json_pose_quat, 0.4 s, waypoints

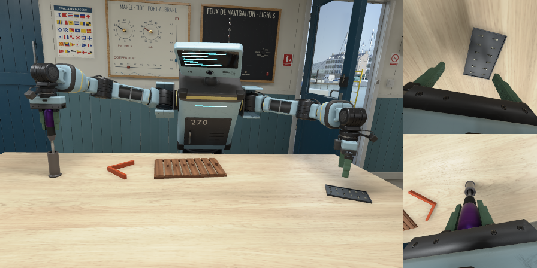R 499 -675 964, 0 0 -100, -1 -100 0, 34. L 652 470 848, 0 1 -100, 89 -46 0, 110. Base. Camera 1539 -194 1194, -97 11 -23, 10 99 4
{"right": {"position": [0.499, -0.675, 0.964], "rotation": [0.002, -1.000, 0.003, 0.002], "gripper": 0.034}, "left": {"position": [0.652, 0.470, 0.848], "rotation": [0.002, -0.855, -0.519, -0.002], "gripper": 0.110}, "base": [0.000, 0.000, 0.000]}

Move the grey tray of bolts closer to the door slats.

{"right": {"position": [0.499, -0.673, 1.042], "rotation": [0.001, -1.000, 0.003, 0.002], "gripper": 0.000}}
